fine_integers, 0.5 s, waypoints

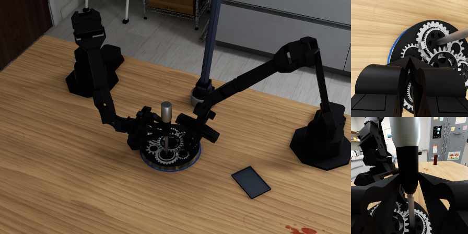R 333 2 146, -11 99 3, 99 11 -2, 29. L 294 58 37, 41 -23 -88, -6 -97 23, 0. Camera 1323 502 1231, -66 -31 -68, -41 91 -1
33272,176,14636,-11124,-12226,-11292,2871,29385,5811,3742,28327,-81,6227,0

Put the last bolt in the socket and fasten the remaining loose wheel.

33308,334,14948,-11218,-12241,-11267,1814,29391,5824,3743,28336,-77,6232,0
